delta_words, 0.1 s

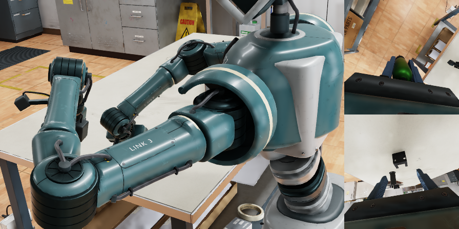R -158 660 1225, 16 71 69, -97 0 23, 79. L -265 470 799, -25 97 6, 24 0 97, 34. Base. Camera 776, -3 42 91, 100 7 0

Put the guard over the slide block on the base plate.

R right 2 down 27 away 2 tipaway 0 L up 1 close 34 B500500500
